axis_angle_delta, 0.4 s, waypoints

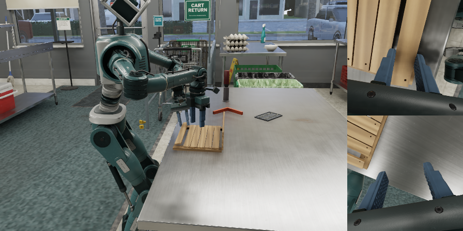R 373 -335 173, -1 0 -100, 50 -87 -1, 56. L 336 14 39, 15 -27 -95, -96 18 -21, 30. Base. Camera 250 -1613 631, 2 95 -32, 100 -3 -2

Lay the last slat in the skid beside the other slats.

right position: 0.0 0.0 0.0
left position: 0.6 -0.2 -0.8; rotation: -0.01 0.12 -0.99 0.6; gripper: 0.0
base: 0.0 0.0 0.0
